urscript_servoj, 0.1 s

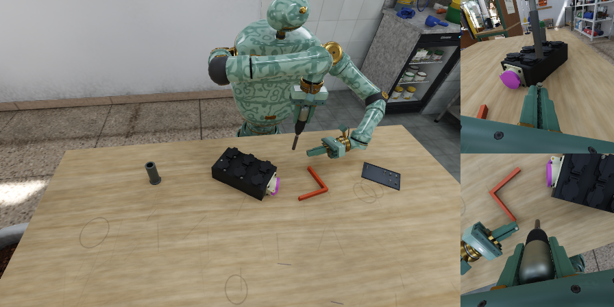R joints 123 10 -86 89 -114 121 49, 479 7 279, 3 0 -100, -17 -99 0, 34. L joints 53 52 -59 104 148 -48 88, 485 83 102, 7 -98 -20, -93 1 -37, 3. Torso joints 217. Base. Camera 1116 -328 797, -69 8 -72, 12 99 1
servoj([2.1472, 0.1779, -1.4973, 1.5501, -1.9861, 2.1067, 0.8503]) # right
rq_move(175) # right
servoj([0.9212, 0.9026, -1.0225, 1.8235, 2.5902, -0.8362, 1.5358]) # left
rq_move(248) # left
set_torso([0.217])
set_base([0.000, 0.000, 0.0000])

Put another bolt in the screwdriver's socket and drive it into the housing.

servoj([2.1536, 0.1774, -1.4953, 1.5490, -1.9843, 2.1112, 0.8483]) # right
rq_move(198) # right
servoj([0.8583, 0.8597, -0.9807, 1.8421, 2.5878, -0.7842, 1.7246]) # left
rq_move(245) # left
set_torso([0.215])
